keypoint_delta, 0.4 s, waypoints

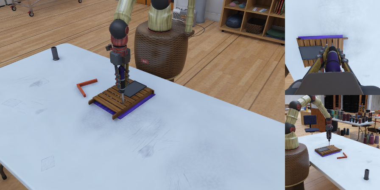R -103 658 1036, 0 100 0, -65 0 -76, 29. Base. Camera 828, 0 58 82, 100 0 0

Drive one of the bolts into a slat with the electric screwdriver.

R500503501482500478520500523 B500499500
